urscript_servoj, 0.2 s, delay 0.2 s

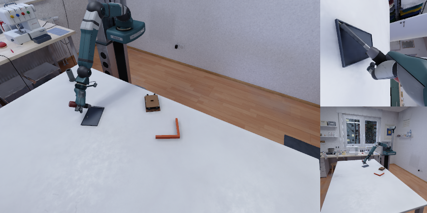R joints 78 66 76 -10 -48, 193 -711 31, -37 -40 -84, 75 -67 -1, 0, tips 35 65 102, 20 40 65, 6 40 64. Torso joints 641. Base. Camera 943 -1101 780, -31 63 -71, 89 46 2
servoj([1.3649, 1.1444, 1.3316, -0.1672, -0.8382])
rq_move(255)
set_thumb([0.035, 0.065, 0.102])
set_index([0.020, 0.040, 0.065])
set_middle([0.006, 0.040, 0.064])
set_torso([0.641])
set_base([0.000, 0.000, 0.0000])

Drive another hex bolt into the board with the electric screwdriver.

servoj([1.3760, 1.1320, 1.3916, -0.2596, -0.7977])
set_thumb([0.034, 0.066, 0.102])
set_index([0.022, 0.049, 0.059])
set_middle([0.006, 0.046, 0.059])
